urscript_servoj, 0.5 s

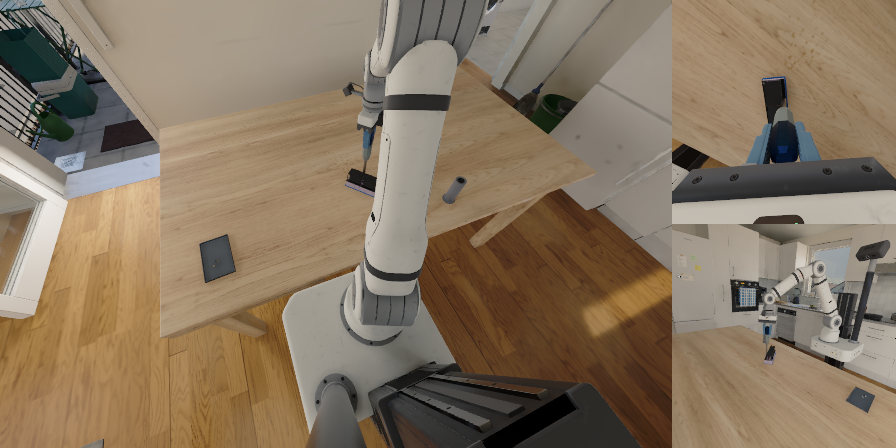R joints 22 26 102 0 52 -63, 541 -197 961, 0 0 -100, 66 -75 0, 29. Torso joints 467. Base. Camera -14 127 1483, 48 -18 -86, -35 -94 0
servoj([0.3878, 0.4472, 1.7864, -0.0023, 0.9146, -1.1060])
rq_move(188)
set_torso([0.467])
set_base([0.000, 0.000, 0.0000])

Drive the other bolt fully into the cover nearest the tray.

servoj([0.3862, 0.4546, 1.7932, -0.0097, 0.8978, -1.0988])
rq_move(254)
